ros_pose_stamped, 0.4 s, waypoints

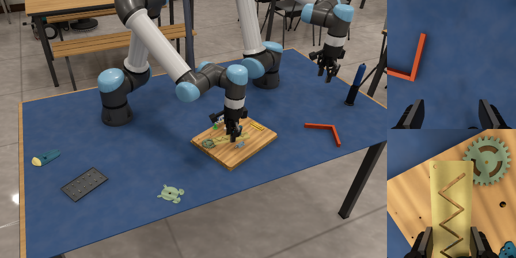R 480 -37 91, 0 -1 -100, -99 12 -1, 38. L 420 451 226, 0 -1 -100, -98 21 -1, 58. Camera 1337 -579 925, -71 31 -63, 40 92 1
right_pose: {position: {x: 0.4795, y: -0.0374, z: 0.0914}, orientation: {x: 0.665, y: -0.747, z: 0.004, w: 0.000}}
right_gripper: {position: 0.0379}
left_pose: {position: {x: 0.4200, y: 0.4515, z: 0.2262}, orientation: {x: 0.627, y: -0.779, z: 0.005, w: 0.002}}
left_gripper: {position: 0.0580}

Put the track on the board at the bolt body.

right_pose: {position: {x: 0.4995, y: 0.0249, z: 0.0850}, orientation: {x: 0.771, y: -0.637, z: 0.002, w: -0.004}}
right_gripper: {position: 0.0280}
left_pose: {position: {x: 0.4119, y: 0.5486, z: 0.2562}, orientation: {x: 0.575, y: -0.818, z: -0.001, w: 0.001}}
